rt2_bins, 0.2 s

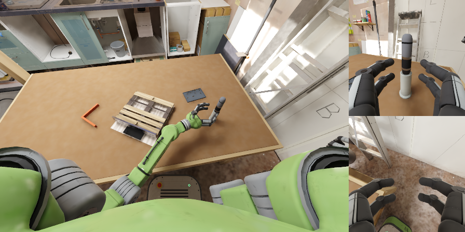R 236 -718 926, 28 -41 -87, -82 -57 0, 46, tips 18 -31 131, 18 31 131, -18 31 131, -18 -31 131. L 471 -201 893, 50 -86 0, -86 -50 0, 55, tips 18 36 146, 18 -35 146, -18 -36 147, -18 35 147. Base. Head 0 58. Camera 100 -2 1440, 53 0 -85, 0 -100 0

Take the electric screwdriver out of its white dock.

0 128 128 128 128 128 128 162 128 128 128 128 128 128 128 128 128 128 128 128 130 125 129 128 128 128 161 128 126 128 128 130 128 128 130 128 128 126 128 128 128 128 128 128
